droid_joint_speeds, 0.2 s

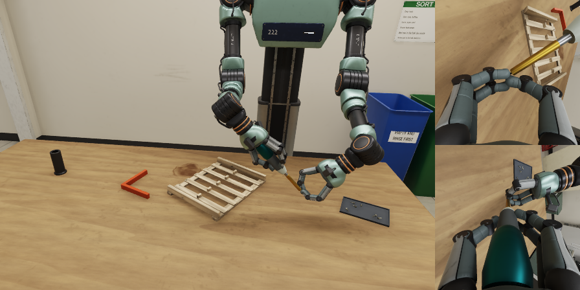R joints 19 -4 75 39 -90 -70, 534 -50 183, 4 68 -73, 27 70 66, 21, tips 0 -20 145, 12 19 146, -12 16 146. L joints 26 -3 46 44 -75 37, 530 40 84, 1 -71 -71, -65 -54 53, 0, tips 0 5 128, 12 -5 129, -12 -3 130. Torso joints 864. Base. Camera 1306 -138 605, -90 -11 -43, -13 99 1

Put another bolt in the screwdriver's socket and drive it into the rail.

[0.00, 0.00, 0.00, 0.00, 0.00, 0.00, 0.95, 0.000, 0.000, 0.000, 0.000, 0.000, 0.000, 0.000, 0.000, 0.000, 0.01, 0.00, -0.02, 0.00, 0.01, -0.01, 1.00, 0.000, 0.025, 0.003, 0.000, -0.027, 0.004, 0.000, -0.032, 0.008, 0.000, 0.000, 0.000, 0.00]
